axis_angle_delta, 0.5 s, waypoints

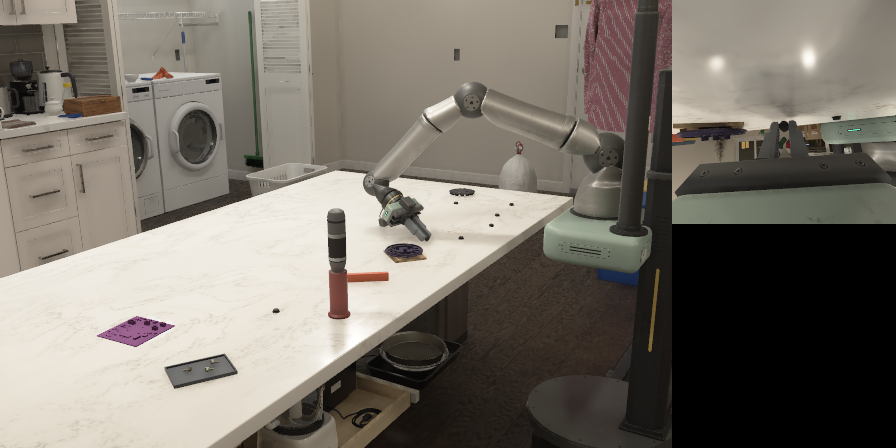R 438 276 20, -82 21 -53, -25 -97 1, 13. Base. Camera -461 1952 604, 56 -78 -28, -82 -57 -3

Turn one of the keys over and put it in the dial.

position: 0.0 -0.1 -0.7; rotation: 0.20 -0.14 -0.97 0.6; gripper: 1.0
